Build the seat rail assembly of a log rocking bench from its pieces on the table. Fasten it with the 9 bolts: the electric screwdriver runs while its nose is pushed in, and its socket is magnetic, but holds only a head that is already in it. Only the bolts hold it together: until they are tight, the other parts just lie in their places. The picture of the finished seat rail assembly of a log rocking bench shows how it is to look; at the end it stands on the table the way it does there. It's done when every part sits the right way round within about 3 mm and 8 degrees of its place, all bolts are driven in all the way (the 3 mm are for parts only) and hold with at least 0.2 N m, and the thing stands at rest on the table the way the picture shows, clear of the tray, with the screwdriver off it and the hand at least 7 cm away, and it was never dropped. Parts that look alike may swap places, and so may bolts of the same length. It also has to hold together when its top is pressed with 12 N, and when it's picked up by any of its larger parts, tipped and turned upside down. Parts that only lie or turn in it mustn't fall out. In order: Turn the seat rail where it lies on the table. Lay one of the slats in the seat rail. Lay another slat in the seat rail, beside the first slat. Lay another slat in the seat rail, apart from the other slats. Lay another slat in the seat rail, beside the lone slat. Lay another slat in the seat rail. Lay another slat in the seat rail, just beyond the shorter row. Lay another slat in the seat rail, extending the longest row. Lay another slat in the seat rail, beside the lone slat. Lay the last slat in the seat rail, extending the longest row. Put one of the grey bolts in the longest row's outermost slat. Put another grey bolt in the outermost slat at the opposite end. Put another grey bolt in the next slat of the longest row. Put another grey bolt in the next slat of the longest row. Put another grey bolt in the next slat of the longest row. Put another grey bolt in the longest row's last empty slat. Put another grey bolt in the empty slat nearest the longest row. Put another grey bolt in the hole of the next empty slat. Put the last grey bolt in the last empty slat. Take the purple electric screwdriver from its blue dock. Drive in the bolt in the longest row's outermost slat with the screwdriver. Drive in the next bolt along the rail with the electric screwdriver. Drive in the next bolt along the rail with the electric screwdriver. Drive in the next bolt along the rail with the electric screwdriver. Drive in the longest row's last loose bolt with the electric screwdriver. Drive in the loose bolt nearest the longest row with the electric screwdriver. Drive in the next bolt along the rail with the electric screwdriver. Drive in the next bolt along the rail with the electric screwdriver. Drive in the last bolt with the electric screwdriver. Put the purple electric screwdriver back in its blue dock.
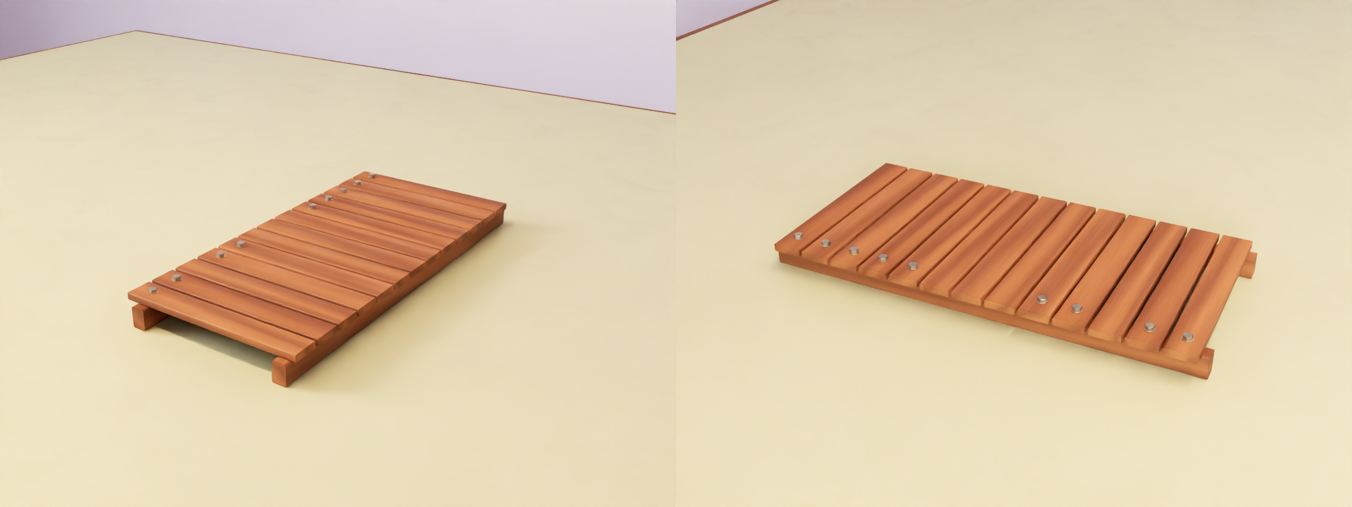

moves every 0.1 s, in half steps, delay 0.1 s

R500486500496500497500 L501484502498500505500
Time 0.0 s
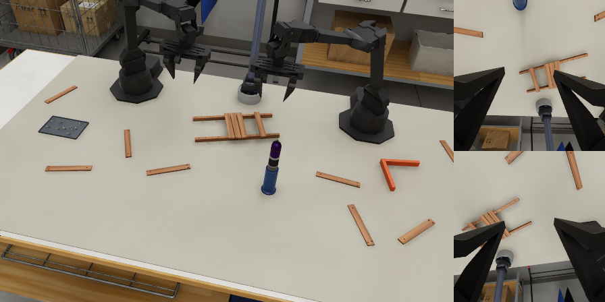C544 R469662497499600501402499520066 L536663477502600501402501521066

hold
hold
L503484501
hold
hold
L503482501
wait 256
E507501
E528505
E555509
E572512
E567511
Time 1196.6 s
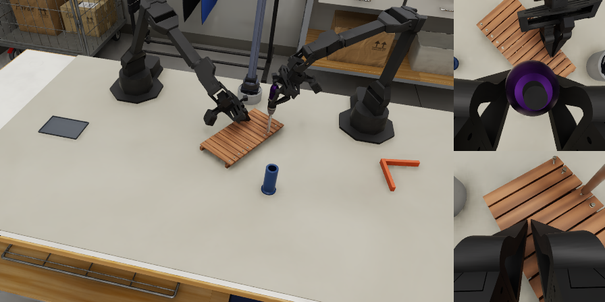C544 R525717518563576517532494405004 L540687503457590498495500600029

hold
hold
hold
hold
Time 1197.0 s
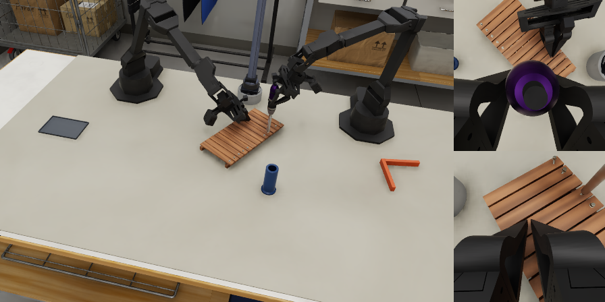C544 R525717518563576517532494405004 L540687503457590498495500600029

L499496506
L499496508502500500500
L499494510504500500500
L499494512
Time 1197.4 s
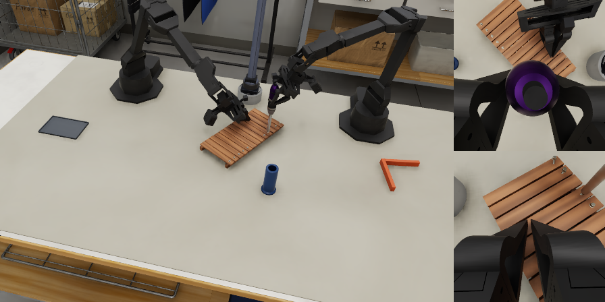C544 R525717518563576517532494405004 L540687503457590498495500600029

L499494510
L496492502500498502500
L494490499
L495492494498498502500
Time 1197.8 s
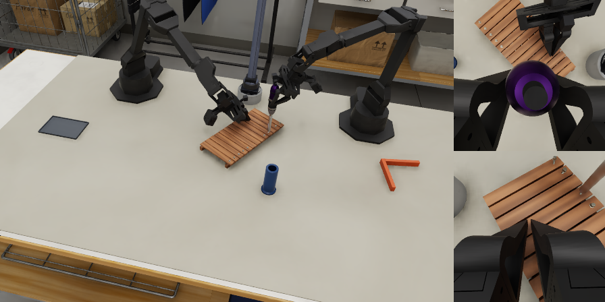C544 R525717518563576517532494405004 L540687503458591499495499600029

L495492494496500502500
L495492492
L497492494
L498492500498500502500
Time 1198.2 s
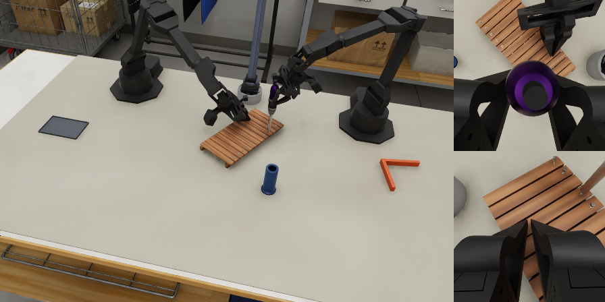C544 R525717518563576517532494405004 L540687503458591498495500600029

L498490504500500502500
L499490506502500502500
L499490508
L499490510504500502500
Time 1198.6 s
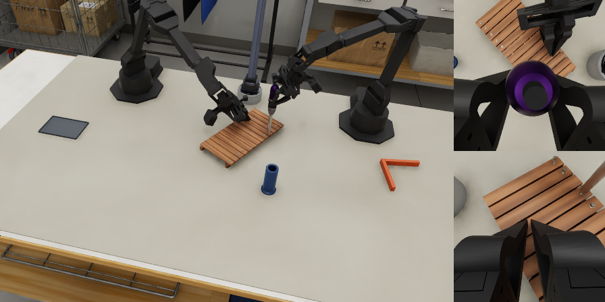C544 R525717518563576517532494405004 L540687503458591498495500600029

L497490506
L496490502500498504500
L496492498
L496490496498498502500
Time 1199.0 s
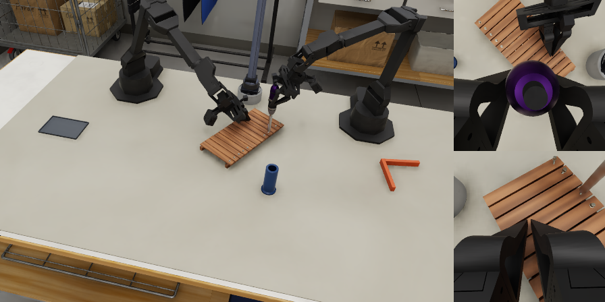C544 R525717518563576517532494405004 L540687503458591498495499600029

hold
hold
hold
hold
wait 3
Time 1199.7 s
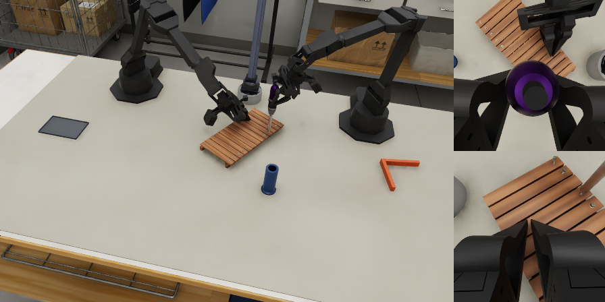C544 R525717518563576517532494405004 L540687503458591498494500600029

hold
hold
hold
hold
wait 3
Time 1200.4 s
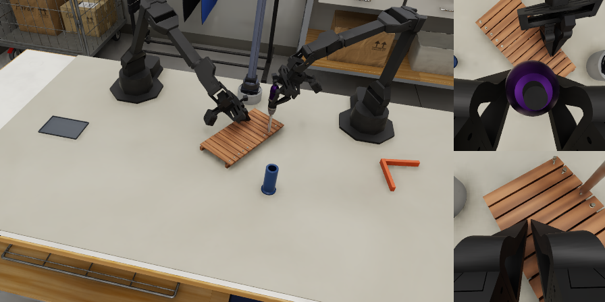C544 R525717518563576517532494405004 L540687503458591498494500600029

hold
hold
hold
hold
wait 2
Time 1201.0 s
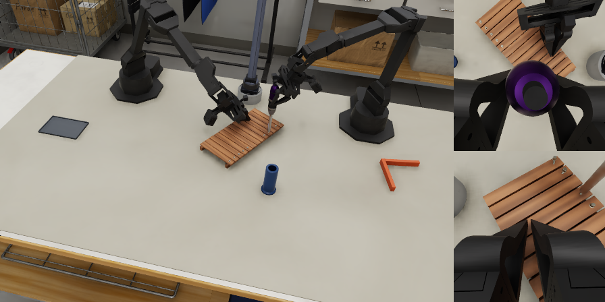C544 R525717518563576517532494405004 L540687503458591498494500600029

hold
hold
hold
hold
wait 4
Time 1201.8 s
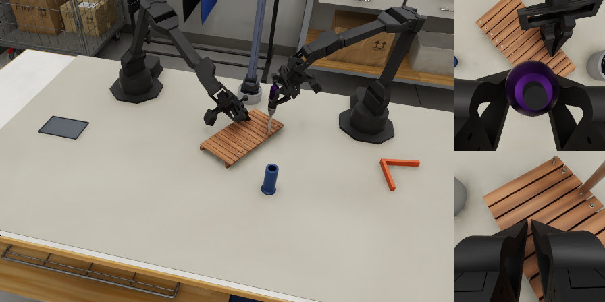C544 R525717518563576517532494405004 L540687503458591498494500600029

hold
hold
hold
hold
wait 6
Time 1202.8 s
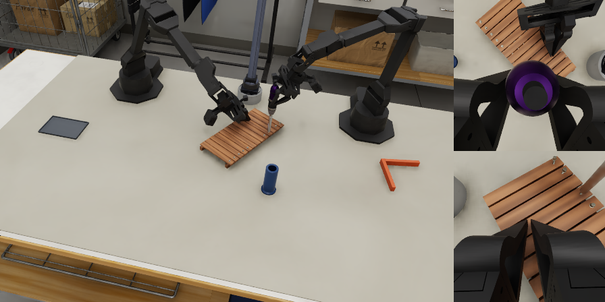C544 R525717518563576517532494405004 L540687503458591498494500600029

hold
hold
hold
hold
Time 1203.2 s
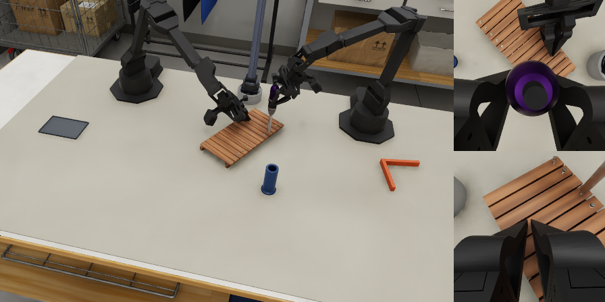C544 R525717518563576517532494405004 L540687503458591498494500600029

hold
hold
hold
hold
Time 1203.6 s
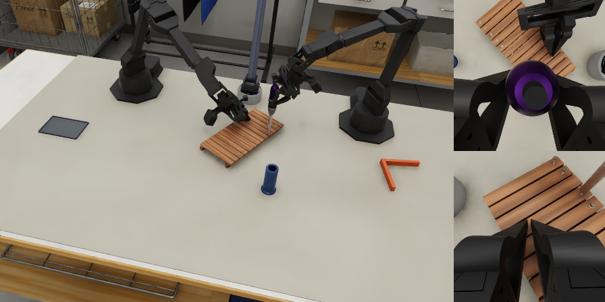C544 R525717518563576517532494405004 L540687503458591498494500600029

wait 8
R500498500498498502500 L496494498
R512464497495498494500 L496500498500500500500
R518448498495498492500 L496504500
R523440504495498490500 L496508500
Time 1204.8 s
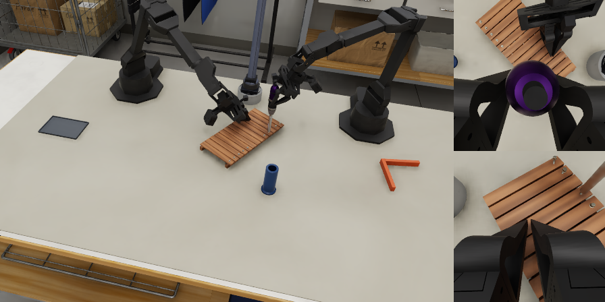C544 R525717518563576517532494405004 L540687503458591498494500600029

R534436515495500490500 L498508500
R543438526 L498508500500500498500
R550458533 L500506498
R548480533495500492500 L500506498
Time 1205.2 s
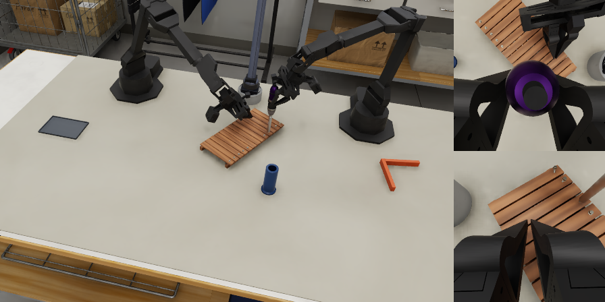C544 R528714521563576517532495405004 L540688503458591498494500600029

R539494526497500494500
R526504517
R515508508500502498500 L500504500
R508504503 L500504500500500500500
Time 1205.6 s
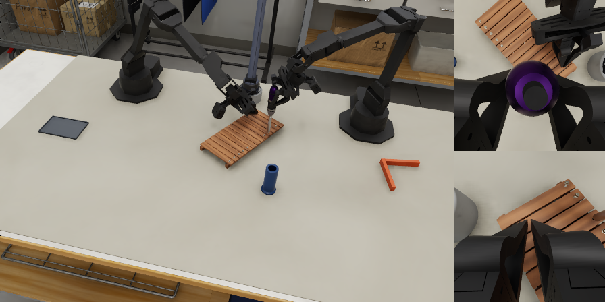C544 R532715526564575517532494406004 L540688503459591498494500600029

R502506502500500500500
R500510502500500502500 L502506500500500498500
R498514504500500504500 L504506500
R496516504500498504500 L504508500
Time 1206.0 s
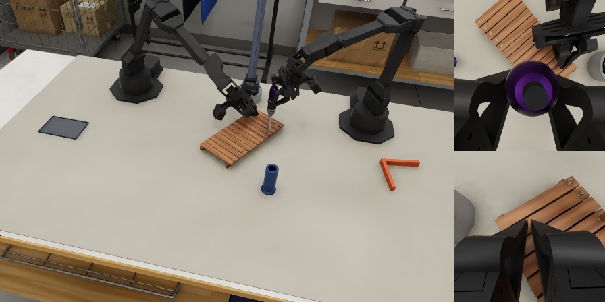C544 R533717526564575517532494405004 L540688503459591498494500600029

R495522507501498506500
R493524507 L504508502502500496500
R493526507 L502508500502500498500
hold
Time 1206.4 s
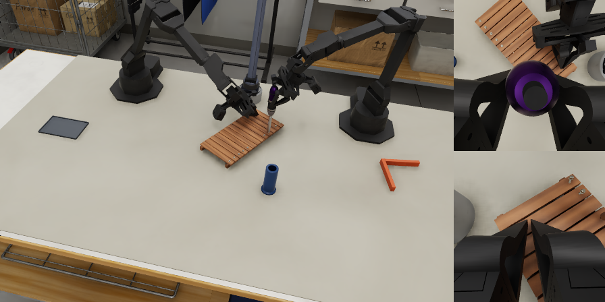C544 R533717526563575517531495405004 L540688503459591498494500600029

L500508498
L500508498500500498500
hold
L500506500
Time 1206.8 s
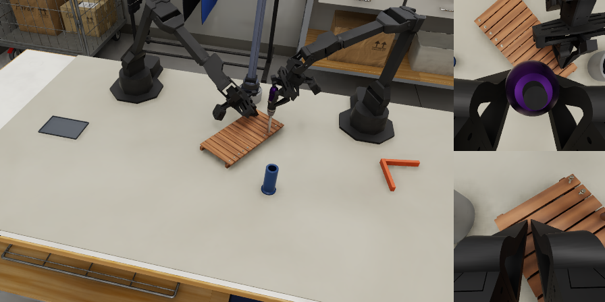C544 R533717526563575517531495405004 L540689503459591498494499600029

hold
hold
hold
L500506502
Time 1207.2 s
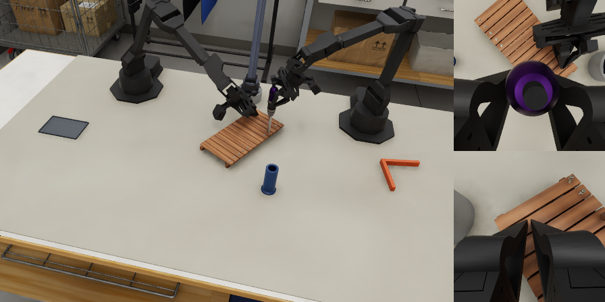C544 R533717526563575517531495405004 L540689503459591498494499600029

hold
hold
hold
hold
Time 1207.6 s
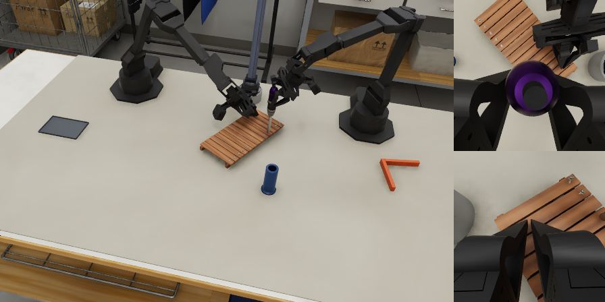C544 R533717526563575517531495405004 L540689503459591498494499600029

L500506502
hold
L498506502500502498500
L498508502
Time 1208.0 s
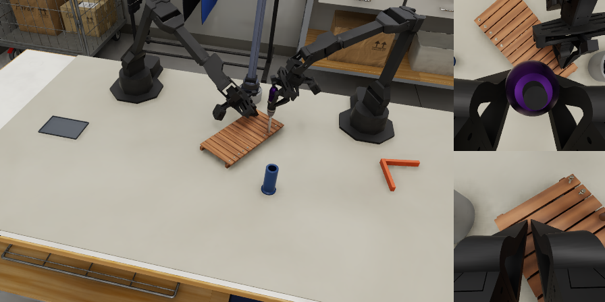C544 R533717526563575517531494405004 L540689503459591498494499600029

hold
L500506502
hold
hold
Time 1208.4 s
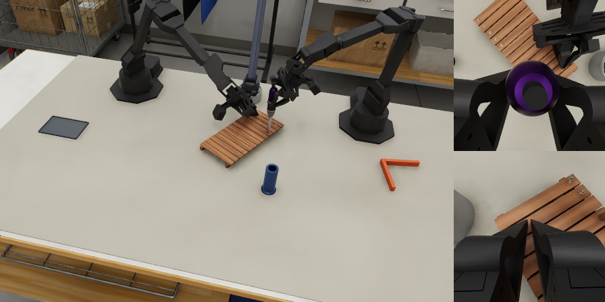C544 R533717526563575517531494405004 L539689503459591498494499600029

L500506502500502498500
hold
L500508502
hold
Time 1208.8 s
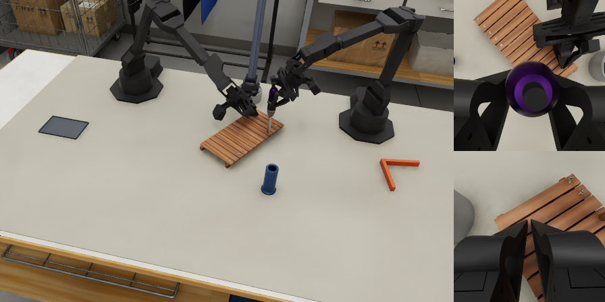C544 R533717526563575517531494405004 L539689503459591498493499600029

hold
hold
hold
hold
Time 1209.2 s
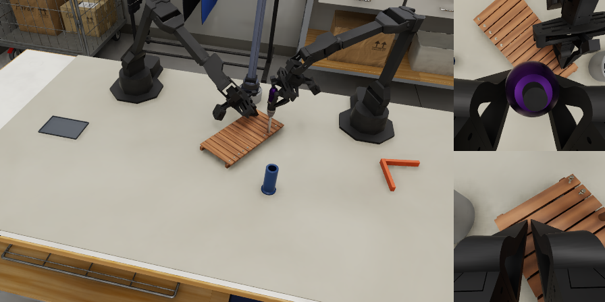C544 R533717526564575517531494405004 L539690503459591498494499600029

hold
hold
hold
hold
hold
hold
hold
L502508500
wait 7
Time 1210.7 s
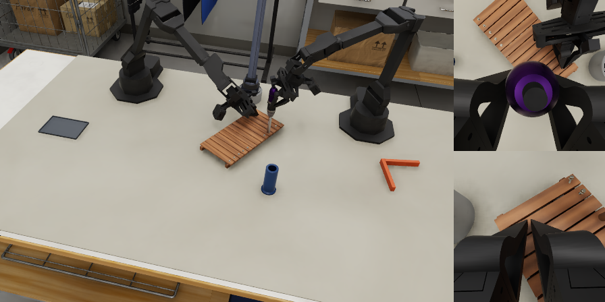C544 R533717526564575517531494405004 L539690503459591498494499600029

hold
hold
hold
hold
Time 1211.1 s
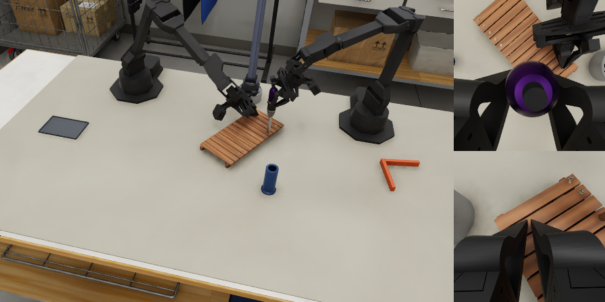C544 R533717526564575517531494405004 L539690503459591498494499600029

hold
hold
hold
hold
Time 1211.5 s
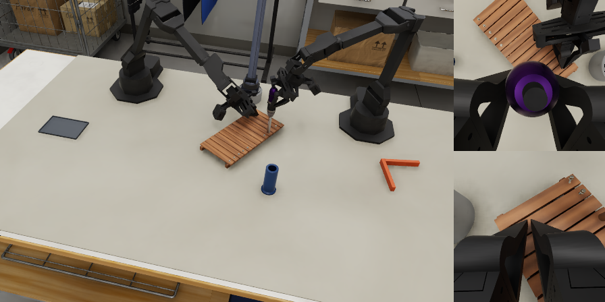C544 R533717526564575517531494405004 L539690503459591498494499600029

hold
hold
hold
hold
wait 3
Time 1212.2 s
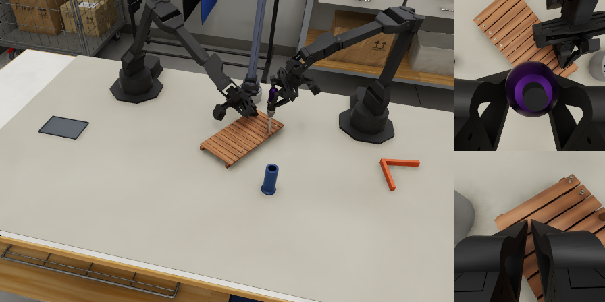C544 R533717526564575517531494405004 L539690503459591498494499600029

hold
hold
hold
hold
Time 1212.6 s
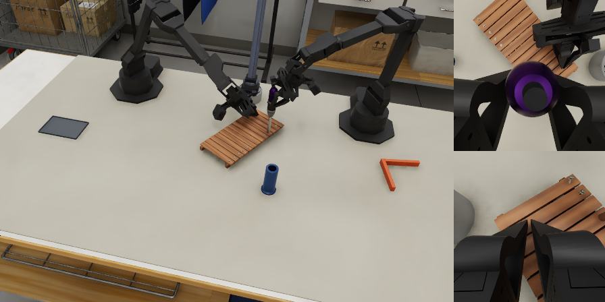C544 R533717526564575517531494405004 L539690503459591498494499600029

hold
hold
hold
hold
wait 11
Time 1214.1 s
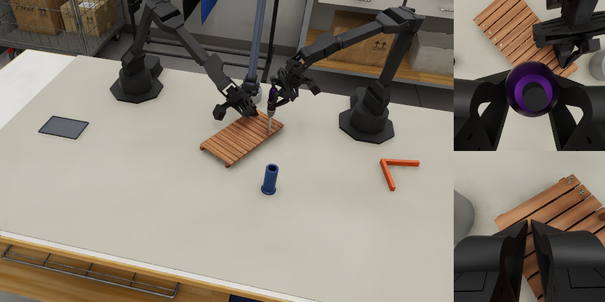C544 R533717526564575517531494405004 L539690503459591498494499600029

hold
hold
hold
L498496500500500500500
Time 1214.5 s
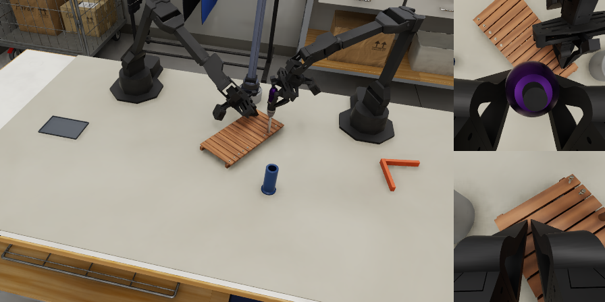C544 R533717526564575517531494405004 L539690503459591498494499600029

L494474501499500506500
L490456501497498510500
L492446501
L494440503497500510500
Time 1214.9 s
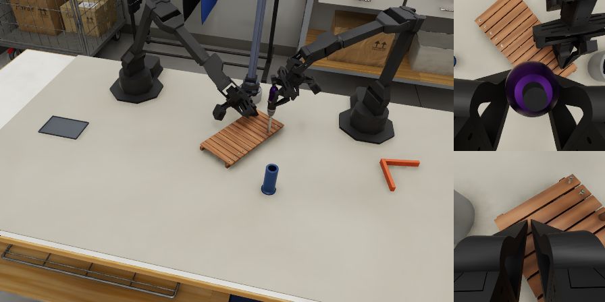C544 R533717526564575517531494405004 L539688503459591498493500600029

L499428508
L508426515
L519436528
L528450537497502510500
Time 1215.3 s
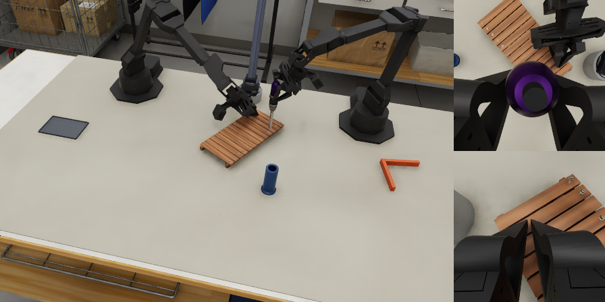C544 R533717526564575517531494405004 L541682505458591497493500600029

L535470543497502510500
L534486537
L521490524
L509488511
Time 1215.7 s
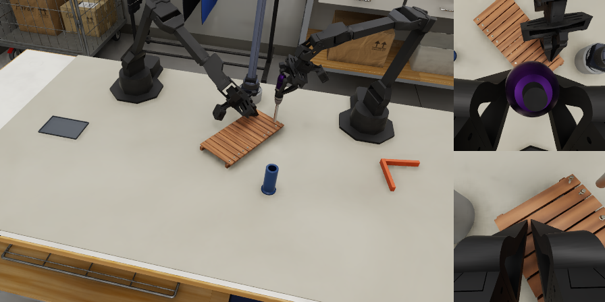C544 R533717526564575517531494405004 L546682511457590497494500600029

L502486504
hold
hold
hold
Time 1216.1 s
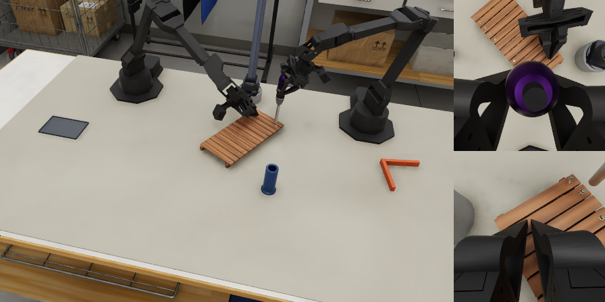C544 R533717526564575517531494405004 L547683511457590497494500600029

hold
hold
hold
hold
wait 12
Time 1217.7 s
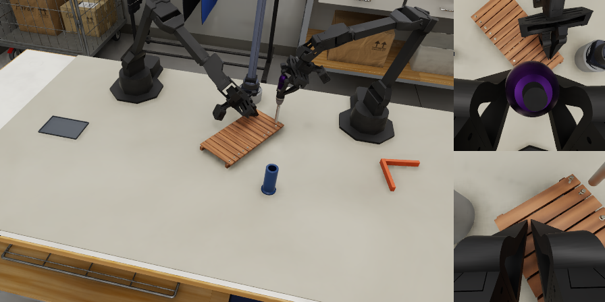C544 R533717526564575517531494405004 L547683511457590497494500600029

hold
hold
hold
hold
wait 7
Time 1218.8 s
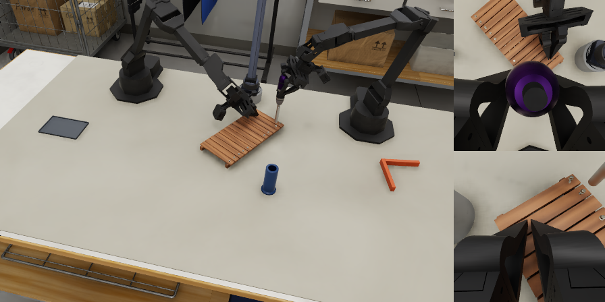C544 R533717526564575517531494405004 L547683511457590497494500600029

hold
hold
hold
hold
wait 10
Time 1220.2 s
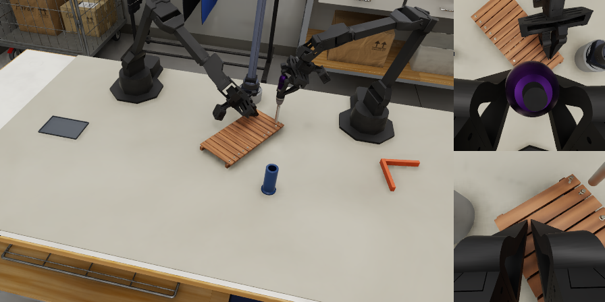C544 R533717526564575517531494405004 L547683511457590497494500600029

hold
hold
hold
hold
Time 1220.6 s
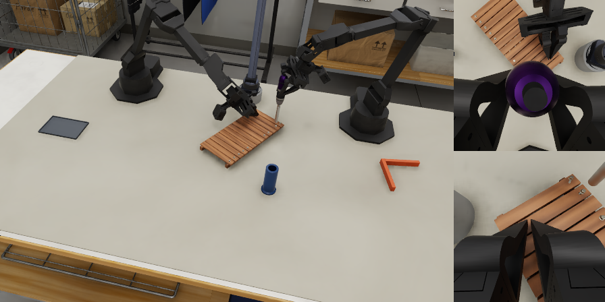C544 R533717526564575517531494405004 L547683511457590497494500600029

hold
hold
L496490500499502506500
L496500498498502504500
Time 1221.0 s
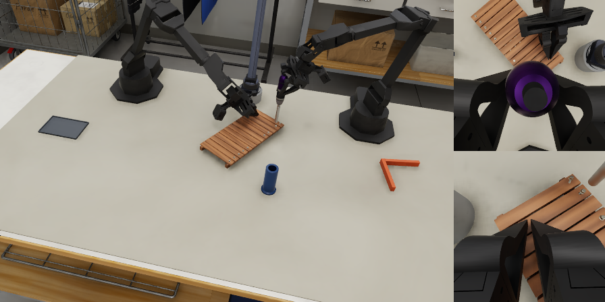C544 R533717526564575517531494405004 L547683511457590497494500600029

L498506498
L500508498500500504500
L500508498
L500508498
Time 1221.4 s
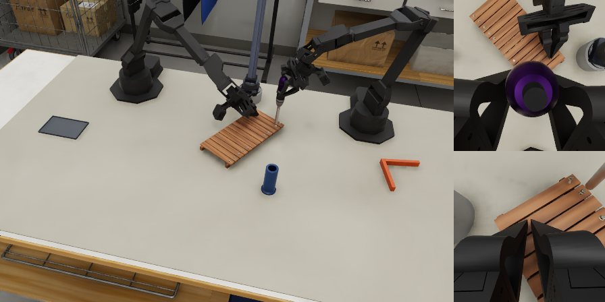C544 R533717526564575517531494405004 L548685511457590497495500600029

L500506498500500502500
L498504498
L498500496
L497496494498500502500
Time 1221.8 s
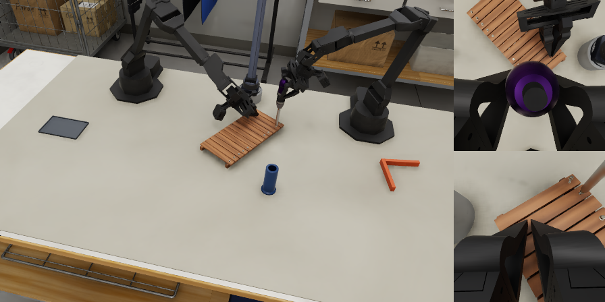C544 R533717526564575517531494405004 L548687511457590498495500600029

L497494492
hold
L496494496
L496494500500500502500
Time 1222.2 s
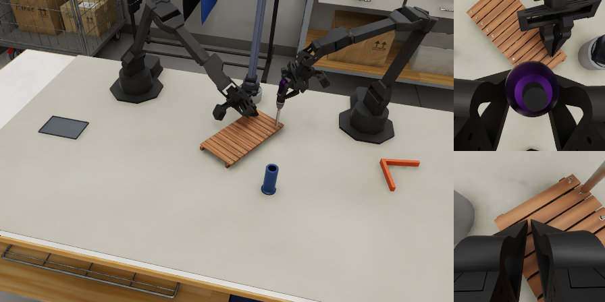C544 R533717526564575517531494405004 L548687511457590498495500600029

L494494503
L495496507502500502500
L493496507
L495496509504500502500
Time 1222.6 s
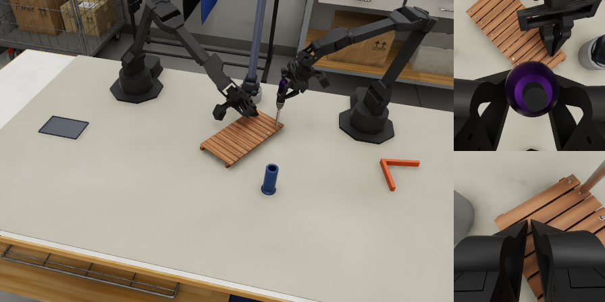C544 R533717526564575517531494405004 L548687511457590498495500600029

L497496506502500500500
L498496502
L500496500500498500500
L500494498
L499494494498498498500
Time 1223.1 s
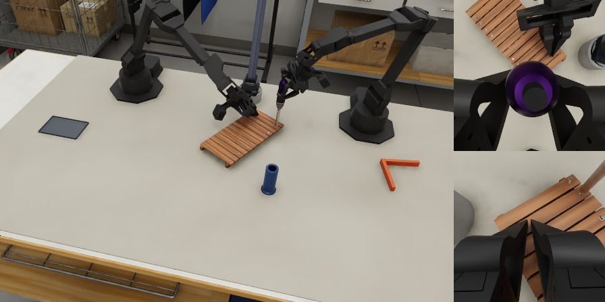C544 R533717526564575517531494405004 L548687511457590498495500600029

L499494494496500500500
L498496496498502500500
L496496500
L494496501500502502500
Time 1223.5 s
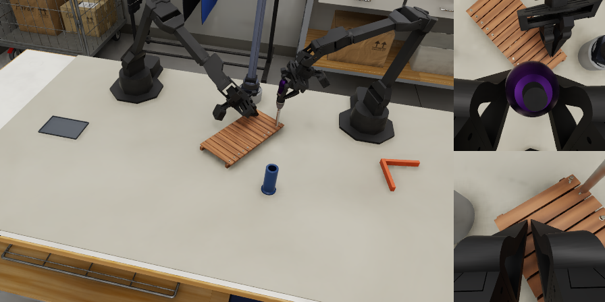C544 R533717526564575517531494405004 L548687511458591497494500600029

L494494503
hold
hold
hold
hold
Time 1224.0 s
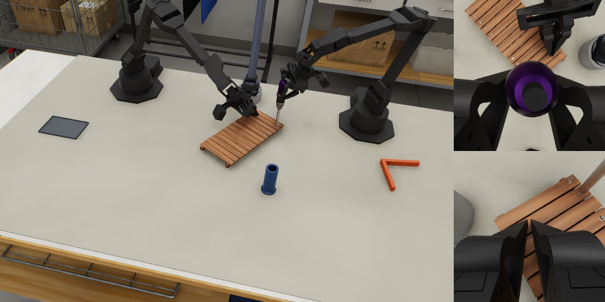C544 R533717526564575517531494405004 L548687511458591498495500600029

hold
hold
hold
hold
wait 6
